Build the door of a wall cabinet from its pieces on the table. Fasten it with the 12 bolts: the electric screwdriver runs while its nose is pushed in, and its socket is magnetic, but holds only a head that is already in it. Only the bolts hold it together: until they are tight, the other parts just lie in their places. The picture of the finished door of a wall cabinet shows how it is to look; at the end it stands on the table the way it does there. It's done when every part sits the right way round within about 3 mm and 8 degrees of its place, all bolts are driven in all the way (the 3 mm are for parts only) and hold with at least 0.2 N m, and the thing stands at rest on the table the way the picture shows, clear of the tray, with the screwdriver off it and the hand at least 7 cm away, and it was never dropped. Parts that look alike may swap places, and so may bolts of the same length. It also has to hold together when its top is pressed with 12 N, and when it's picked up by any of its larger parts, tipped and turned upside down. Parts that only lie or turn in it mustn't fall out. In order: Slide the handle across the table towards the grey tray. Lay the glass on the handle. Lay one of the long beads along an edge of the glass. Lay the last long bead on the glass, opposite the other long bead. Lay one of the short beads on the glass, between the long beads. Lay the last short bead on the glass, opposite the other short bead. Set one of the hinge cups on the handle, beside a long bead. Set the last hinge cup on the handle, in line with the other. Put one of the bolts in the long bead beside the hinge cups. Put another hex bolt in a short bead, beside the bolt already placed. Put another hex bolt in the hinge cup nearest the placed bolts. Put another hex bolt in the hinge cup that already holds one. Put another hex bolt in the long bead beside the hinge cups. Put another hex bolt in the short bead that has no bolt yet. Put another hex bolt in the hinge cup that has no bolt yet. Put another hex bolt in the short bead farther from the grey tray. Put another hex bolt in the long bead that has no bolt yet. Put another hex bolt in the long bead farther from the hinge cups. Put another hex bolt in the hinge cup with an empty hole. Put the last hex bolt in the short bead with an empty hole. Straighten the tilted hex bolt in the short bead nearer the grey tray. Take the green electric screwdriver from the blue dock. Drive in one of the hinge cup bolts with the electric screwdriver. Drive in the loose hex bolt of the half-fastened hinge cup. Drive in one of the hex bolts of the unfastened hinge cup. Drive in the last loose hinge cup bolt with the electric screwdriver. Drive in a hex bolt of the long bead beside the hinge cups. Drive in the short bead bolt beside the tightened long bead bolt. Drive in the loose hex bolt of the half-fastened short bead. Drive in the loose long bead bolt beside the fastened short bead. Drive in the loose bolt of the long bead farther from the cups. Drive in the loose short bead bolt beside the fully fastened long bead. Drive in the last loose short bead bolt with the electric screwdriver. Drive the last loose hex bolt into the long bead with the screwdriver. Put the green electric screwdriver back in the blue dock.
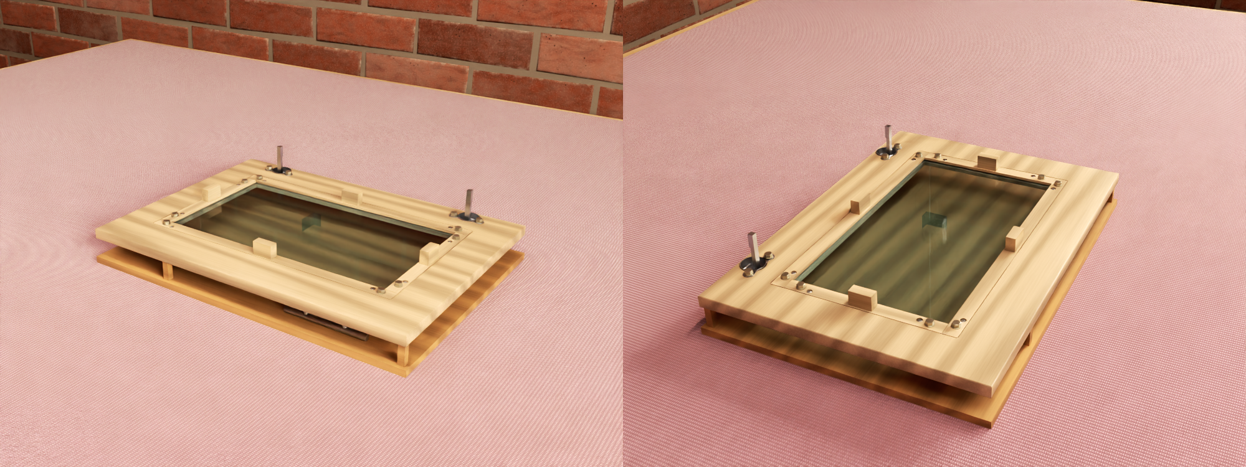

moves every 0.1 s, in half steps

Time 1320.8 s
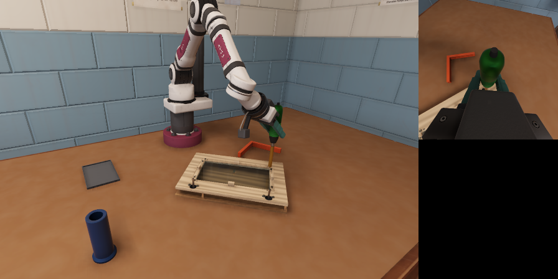C524 R554569416556566549566499425031

hold
hold
hold
hold
hold
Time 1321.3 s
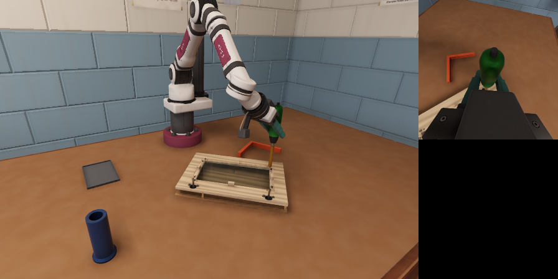C524 R554569416556566549566499425031

hold
hold
hold
hold
hold
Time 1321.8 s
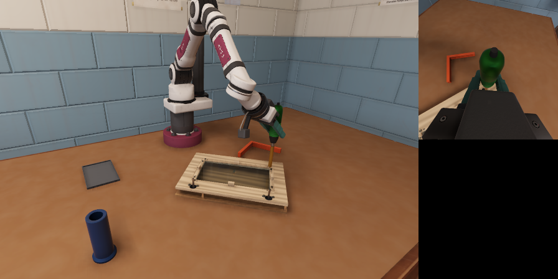C524 R554569416556566549566499425031

hold
hold
hold
hold
hold
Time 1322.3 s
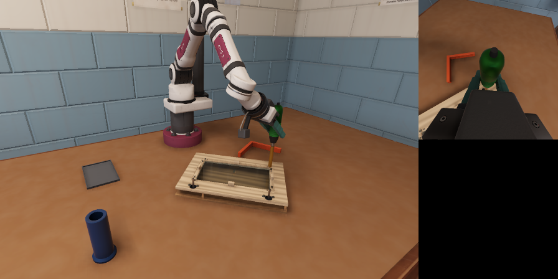C524 R554569416556566549566499425031

hold
hold
hold
hold
hold
